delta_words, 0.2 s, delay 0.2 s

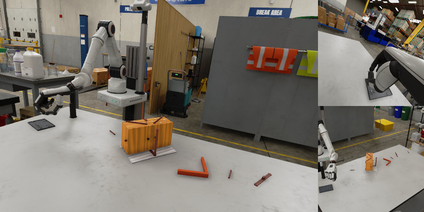R -600 405 945, -22 93 -31, -86 -34 -39, 0, tips 24 56 154, 26 77 156, 9 62 101, -14 57 90, -30 57 81. Base. Camera 503, 3 30 95, 100 -10 0

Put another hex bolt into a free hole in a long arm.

R right 46 up 15 near 17 tipaway 2 ccw 17 tipleft 5t500501500i500499499m500500500r500500501l500500500
